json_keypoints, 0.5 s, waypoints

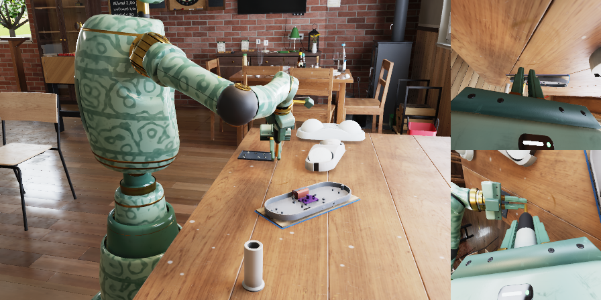R 457 -188 185, 19 54 -82, 7 -84 -54, 30. L 489 -99 69, -23 -63 -74, 94 -34 0, 10. Base. Camera -52 -1305 542, 26 91 -32, 96 -29 -2
{"right": {"points": [433.4, -252.2, 283.2, 455.2, -166.7, 198.0, 458.5, -208.9, 171.3]}, "left": {"points": [516.6, -23.2, 157.3, 502.9, -104.3, 68.7, 474.6, -94.0, 68.7]}, "base": [0.0, 0.0, 0.000]}

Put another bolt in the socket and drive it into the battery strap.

{"right": {"points": [450.9, -278.6, 304.6, 463.9, -219.3, 200.6, 467.2, -237.4, 192.6]}, "left": {"points": [520.0, -9.7, 164.4, 506.5, -91.0, 76.0, 478.2, -80.7, 75.9]}, "base": [0.0, -0.1, 0.000]}
